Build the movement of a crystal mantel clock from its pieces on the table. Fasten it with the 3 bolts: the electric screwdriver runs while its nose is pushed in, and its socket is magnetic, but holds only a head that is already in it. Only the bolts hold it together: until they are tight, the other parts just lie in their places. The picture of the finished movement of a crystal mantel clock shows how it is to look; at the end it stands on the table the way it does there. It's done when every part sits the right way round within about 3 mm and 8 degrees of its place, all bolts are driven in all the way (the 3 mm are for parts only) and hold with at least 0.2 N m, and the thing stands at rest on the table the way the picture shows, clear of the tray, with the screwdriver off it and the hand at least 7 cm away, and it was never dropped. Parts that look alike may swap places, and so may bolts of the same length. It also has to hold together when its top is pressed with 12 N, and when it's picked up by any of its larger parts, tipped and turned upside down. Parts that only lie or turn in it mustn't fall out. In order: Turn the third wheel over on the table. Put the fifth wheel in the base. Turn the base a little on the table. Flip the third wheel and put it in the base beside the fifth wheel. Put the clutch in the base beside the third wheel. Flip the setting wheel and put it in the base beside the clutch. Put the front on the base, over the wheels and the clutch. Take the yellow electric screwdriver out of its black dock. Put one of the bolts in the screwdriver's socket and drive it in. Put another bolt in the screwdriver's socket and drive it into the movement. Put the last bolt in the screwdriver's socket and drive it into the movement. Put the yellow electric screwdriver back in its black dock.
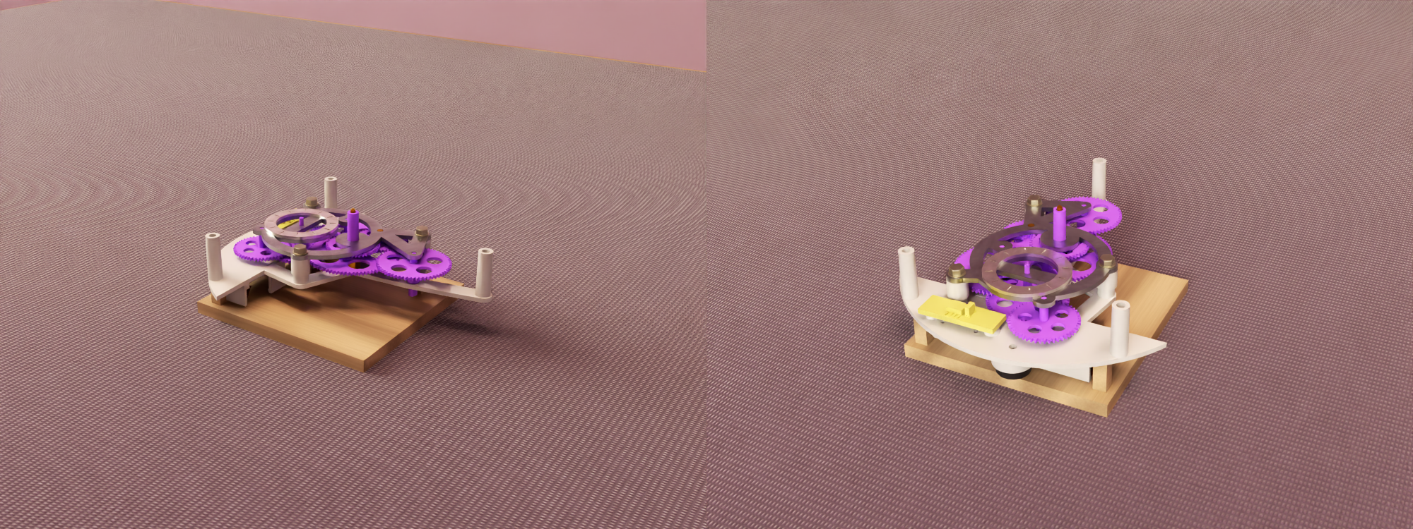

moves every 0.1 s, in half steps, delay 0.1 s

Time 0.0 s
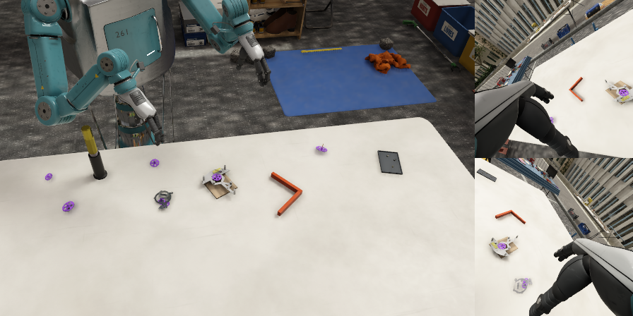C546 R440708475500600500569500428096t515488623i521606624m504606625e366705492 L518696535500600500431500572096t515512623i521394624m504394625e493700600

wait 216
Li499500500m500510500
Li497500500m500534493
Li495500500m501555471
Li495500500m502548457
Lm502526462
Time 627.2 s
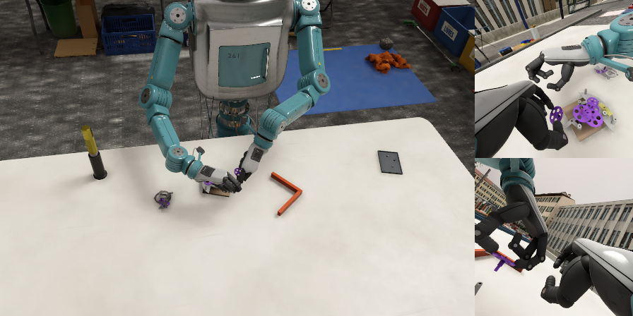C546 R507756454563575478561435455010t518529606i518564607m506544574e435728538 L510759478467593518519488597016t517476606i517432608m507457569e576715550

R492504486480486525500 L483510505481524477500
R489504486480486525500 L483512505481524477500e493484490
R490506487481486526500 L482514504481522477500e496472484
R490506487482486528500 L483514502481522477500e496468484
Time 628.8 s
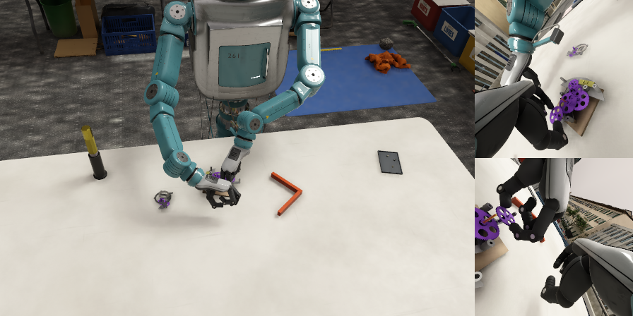C546 R502765446531588465593465494010t518529606i518564607m506544574e442716527 L504768478505600494550503586016t517476606i517432608m507457569e571708546

hold
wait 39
Li501503499
hold
hold
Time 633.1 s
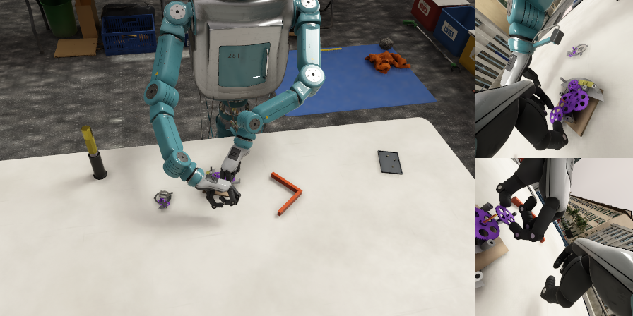C546 R502765446531588465593465494010t518529606i518564607m506544574e442716527 L504768478505600494550503586016t517476606i518432608m507457569e571708546

hold
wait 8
L501502499499498501500
Li500502499
L500504500499498501500
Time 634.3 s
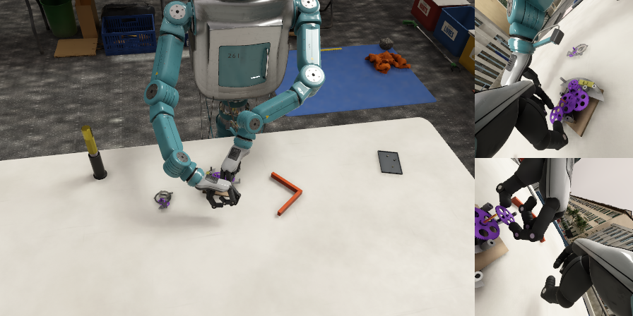C546 R502765446531588465593465494010t518529606i518564607m506544574e442716527 L504768478504600494549504587016t517476606i518433608m507457569e571709547

L500504500
L501506501
hold
L500504500
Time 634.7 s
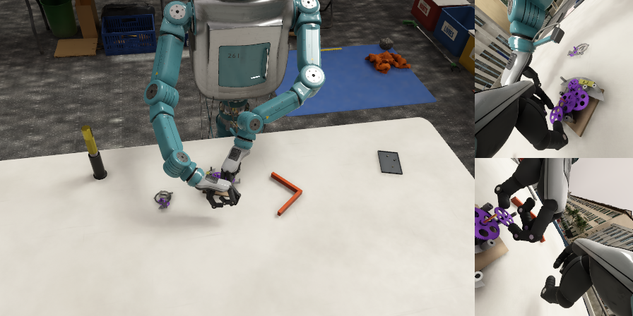C546 R502765446531588465593465494010t518529606i518564607m506544574e442716527 L505769478504600493549504587016t517476606i517432608m507457569e571709547

hold
hold
L500500500
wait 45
L500502500
L500506500
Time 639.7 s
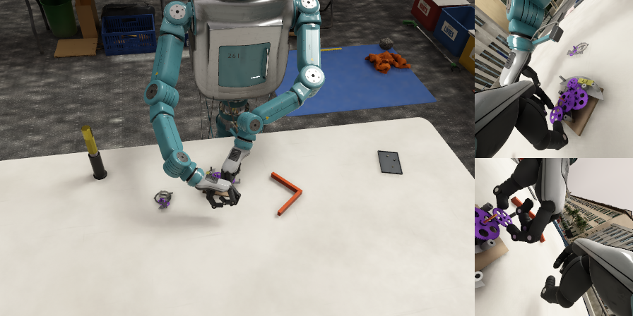C546 R502765446531588465593465494010t518529606i518564607m506544574e442716527 L504770478504600493549504587016t517476606i517432608m507457569e571710547

L500508500
L500504500500498500500
hold
L500500500
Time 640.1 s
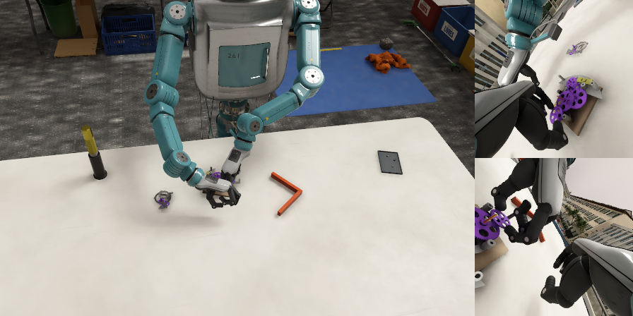C546 R502765446531588465593465494010t518529606i518564607m506544574e442716527 L504771478504600493548504588016t517476606i517432608m507457569e571710547

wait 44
Li500502500
Li500501500
Lt500501500i500499500
hold
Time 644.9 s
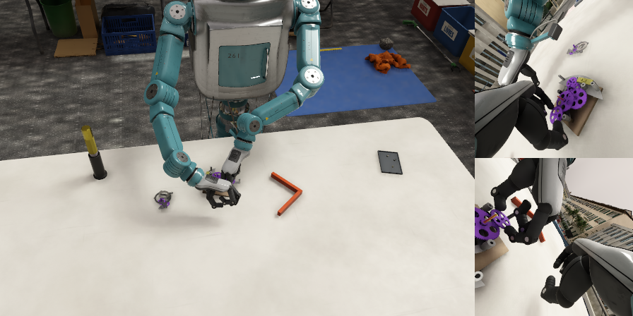C546 R502765446531588465593465494010t518529606i518564607m506544574e442716527 L504771478504600493548504588016t517476606i517432608m507457569e571710547

Lt500502500i500498500
Lt499504500i499495500m500500502
Lt500503501m500500503
Lm500500504
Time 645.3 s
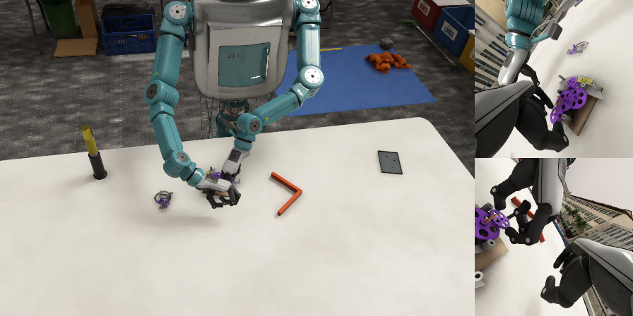C546 R502765446531588465593465494010t518529606i518564607m506544574e442716527 L504771478504600493548504588022t516480606i517428608m507457571e571710547

hold
L500498500
L500496500
L500488500m500500501
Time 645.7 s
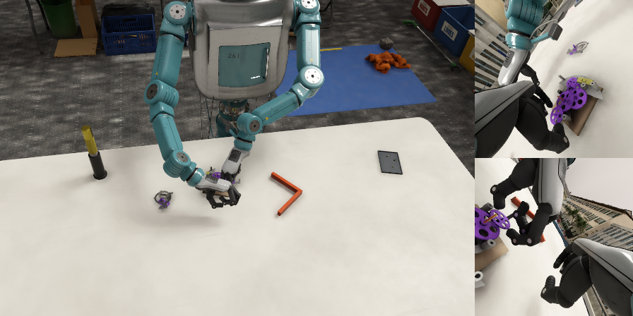C546 R502765446531588465593465494010t518529606i518564607m506544574e442716527 L504771478504600493548504588023t517480607i516427608m507457574e571710547

L500482500
L501468501
L501456501
L500464500
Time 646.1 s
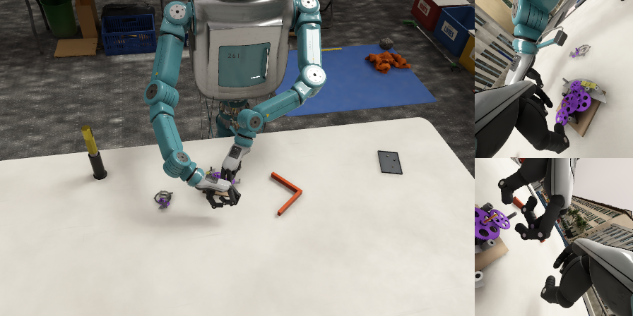C546 R502765446531588465593465494010t518529606i518564607m506544574e442716527 L505764479504600493548504588023t517480607i516427608m507457574e573708546

L500484500
hold
L500500500
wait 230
R499500501t500501500i500499500 L501498501t500498500i500502500
R491484503501502501500 L513486505t501494500i501505500
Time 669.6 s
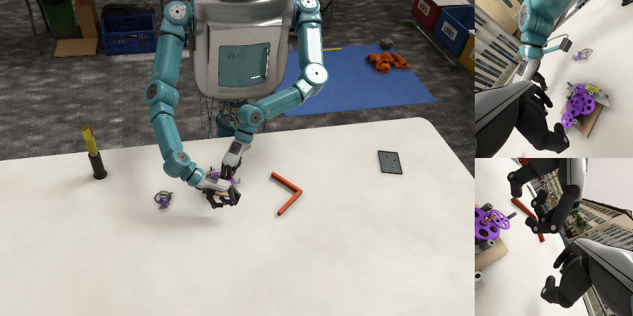C546 R502765446531588465593465494010t518529606i518564607m506544574e442716527 L505762479504600493548504588023t517480607i516427608m507457574e573707546

R479466504501504501500t500506498i501494498m500500498 L525468509i501505500e537482495
R449468513506510503500t501512495i502489495m500500497 L553464518503498500500i500505500
R415486520511516506500t502515493i503486493m500500497 L580470526504498502500i500504500
R398498523513520507500t501510496i501491496m500500497e409492532 L597476532504498502500
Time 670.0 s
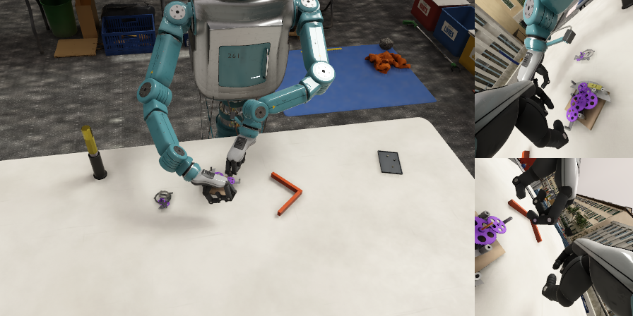C546 R494760448527590466594467488000t518537603i519556604m506544572e429716531 L513756482504600494547504588014t518474607i517433608m507457574e586704547

R396500521514524509500t499493504i498507505m500500503 L604480534503498503500t500498500
R395504523515526510500m500500502 L607480534503496503500e602486538
R393506524515526510500t499493504m500500502 L608480538504496502500t500499499i501503499m500500499
R395512526514526512500m500500501 L607480537504496502500t500496497i501507497m500500497
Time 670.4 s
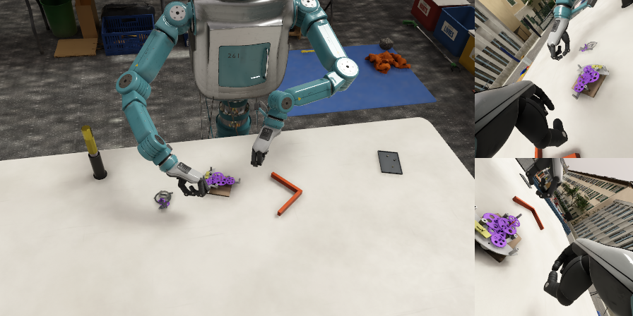C546 R471761453515595471592476468002t518535605i518559607m507544573e412713538 L535752489502600495546503589011t518472607i517435608m507457574e608702555

R399516524512526510500 L602480535506496503500t500493497i501508497
R412528520510522510500t500499500 L602482535506496503500t500499501i499498501m500500501
R429538515508518509500 L602484535504496502500t500502502i499495502
R454540510506512506500 L600486532504498502500e566472564
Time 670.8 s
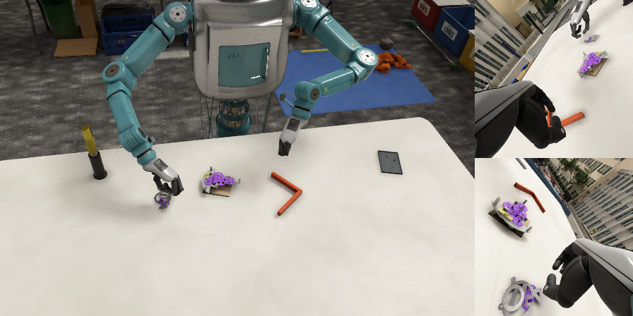C546 R450765458503597478586486451004t517533606i518561608m507544574e402710545 L556747497500600498543502590005t518468606i518439607m507457573e625699568

R476534504503506503500 L595486528504498502500
R490528501 L579486522
R500522500 L555488517503498500500
R501514499 L536492512
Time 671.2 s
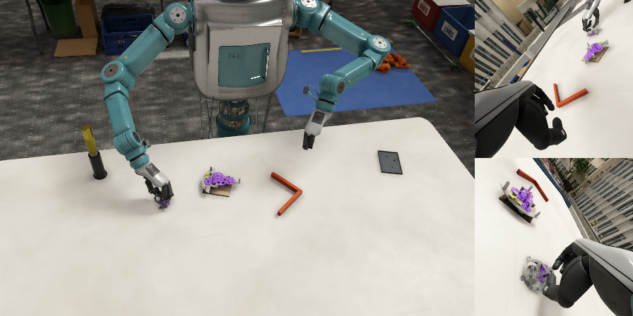C546 R445772459501598479584488447004t517533606i518561608m507544574e403712545 L574744503499600499542501591009t518471607i518436607m507457574e635694580

L528494509
L518496508
L511498506
L506500503
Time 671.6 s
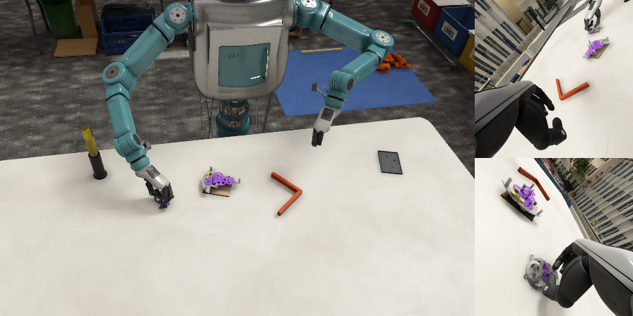C546 R445773459501598479584488447004t517533606i518561608m507544574e403713545 L580743505499600500541500591009t518471607i518436608m507457574e637693583

hold
hold
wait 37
R500506500
R503514500
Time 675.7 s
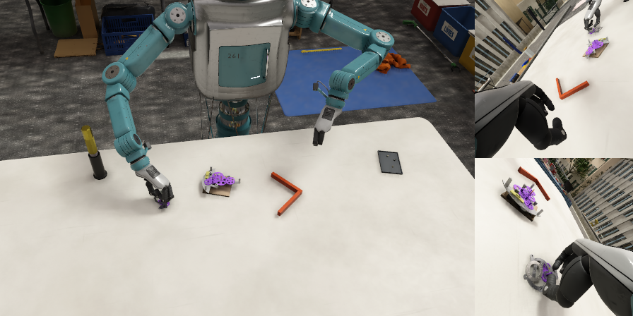C546 R445774459500598479584489447004t517533606i518561608m507544574e403713545 L580743505499600500541500591009t518471607i518436608m507457574e637693583

R503514500
R500510500
R500506500500502500500
R501506499
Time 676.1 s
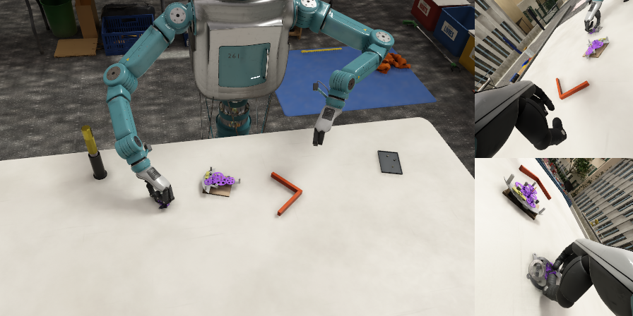C546 R445776459501598479584488447004t517533606i518561608m507544574e404714545 L580743505499600500541500591009t518471607i518436608m507457574e637693583

hold
hold
Rt500501500i500499500
Rt500505500i500495500
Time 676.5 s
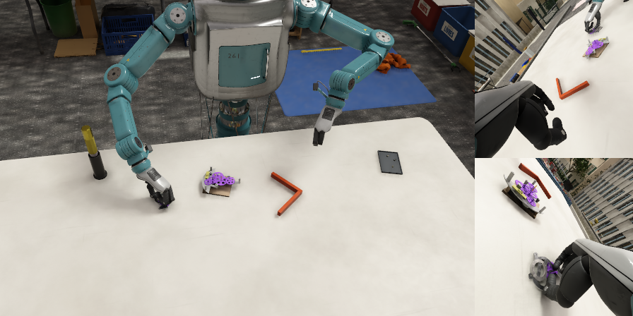C546 R446777459500598479584488447004t517533606i518561608m507544574e405714545 L580743505499600500541500591009t518471607i518436608m507457574e637693583

hold
Ri501495500
Ri501495500
Ri500495500
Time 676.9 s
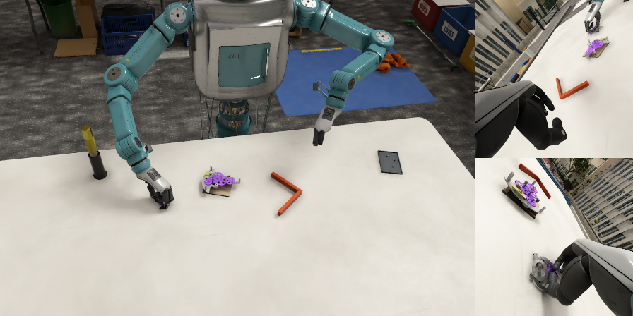C546 R446777459500598479584488447000t517537606i519555608m507544574e405714545 L580743505499600500541500591009t518471607i518436608m507457574e637693583

Rt500498499i500499499
R500500500t500501498i500499498m500500498
R500498500t501503497i501498497m500500497
R501494499t501503498m500500497
